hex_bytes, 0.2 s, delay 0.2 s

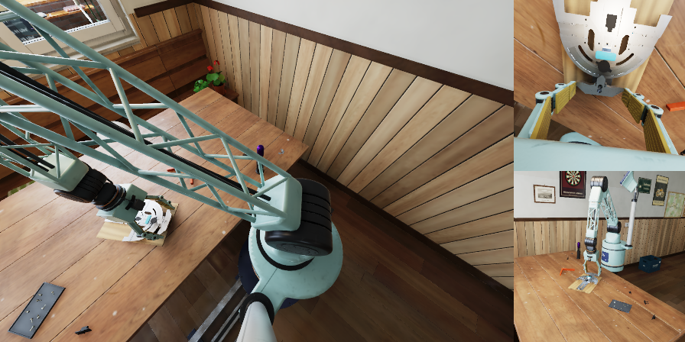R -416 766 227, 27 96 -3, 12 0 99, 117. Base. Head -50 57. Camera 1571, 0 84 54, 100 0 0

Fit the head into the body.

80780D82B800800800636800800800800800
